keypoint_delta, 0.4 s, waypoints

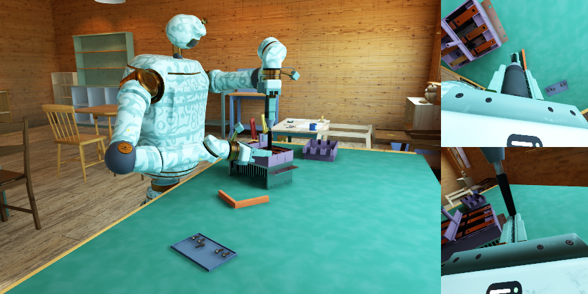R 159 285 1088, 92 17 34, 35 0 -94, 4. L 167 154 1092, 0 100 0, 1 0 -100, 37. Base. Camera 445, 0 23 97, 100 1 0

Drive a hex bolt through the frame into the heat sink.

R500500500502499496499499505 L499499500498499510504499490 B500500500
